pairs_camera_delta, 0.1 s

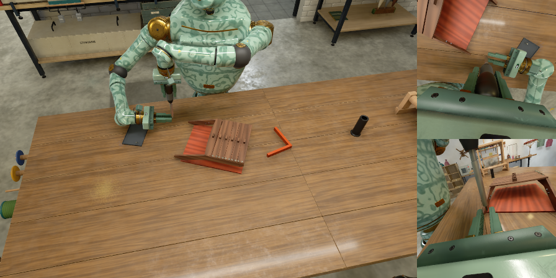R -186 -100 1377, 99 0 12, 7 77 -64, 14. L -169 -196 1258, -1 64 77, -100 5 -5, 34. Base. Camera 1068, 0 -64 -77

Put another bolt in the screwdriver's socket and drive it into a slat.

R: position x=-18 y=+1 z=-11 rotation rx=+0.0 ry=-0.4 rz=+1.0 | L: position x=+16 y=+0 z=-18 rotation rx=+0.0 ry=+1.6 rz=+1.9 grip=-34 | base forward=+0 left=+0 turn_left=+0.0
